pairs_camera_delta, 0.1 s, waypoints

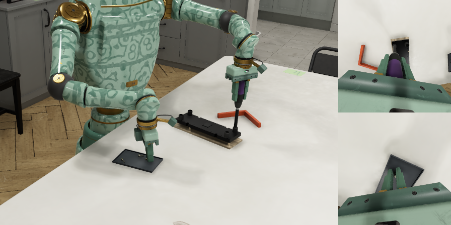R -66 153 1646, 4 90 44, 25 42 -87, 10. L 255 -57 1745, -4 91 42, -87 17 -47, 31. Base. Camera 851, 5 -91 -42

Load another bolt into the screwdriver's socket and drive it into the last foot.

R: position x=+1 y=+1 z=-1 rotation rx=+0.2 ry=+0.1 rz=-0.1 grip=+1 | L: position x=-1 y=+5 z=+2 rotation rx=+0.3 ry=-0.1 rz=+0.4 grip=-30 | base forward=+0 left=+0 turn_left=+0.0
